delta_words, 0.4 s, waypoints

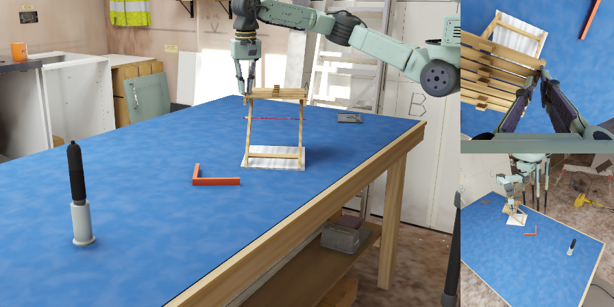R 43 303 1548, -1 100 3, -98 0 -22, 12. Base. Camera 529, 0 32 95, 100 1 0

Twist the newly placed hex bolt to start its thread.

R right 0 ccw 3 close 12 B500500500
